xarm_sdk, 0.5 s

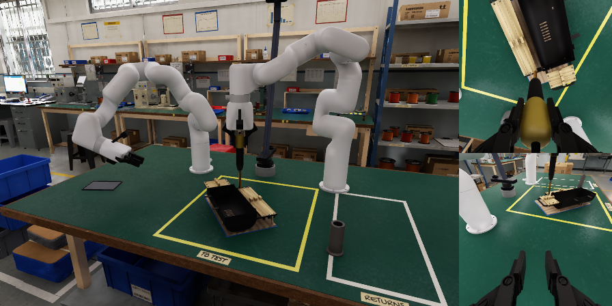R 367 -482 135, -28 86 -42, 95 31 0, 30. L 305 -21 247, 1 0 -100, 34 -94 1, 34. Camera 1280 342 530, -88 -37 -30, -38 92 -2
right.set_servo_cartesian([366.8, -481.6, 134.7, 179.9, -65.1, 108.0])
right.set_gripper_position(286)
left.set_servo_cartesian([304.6, -21.3, 247.4, 179.5, -0.4, 20.2])
left.set_gripper_position(327)

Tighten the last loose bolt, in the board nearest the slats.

right.set_servo_cartesian([366.8, -481.6, 134.8, 180.0, -65.1, 108.0])
left.set_servo_cartesian([304.5, -21.3, 246.4, 179.6, -0.4, 20.1])
left.set_gripper_position(0)
